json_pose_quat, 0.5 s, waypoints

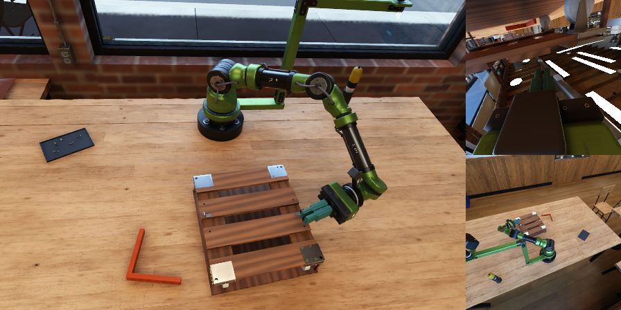R 472 171 123, 33 -94 -5, 94 33 0, 6. Camera 837 -120 778, -66 14 -74, 12 99 8
{"arm": {"position": [0.472, 0.171, 0.123], "rotation": [0.563, 0.419, 0.591, -0.399], "gripper": 0.006}}

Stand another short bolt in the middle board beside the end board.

{"arm": {"position": [0.472, 0.181, 0.107], "rotation": [0.574, 0.404, 0.593, -0.394], "gripper": 0.000}}
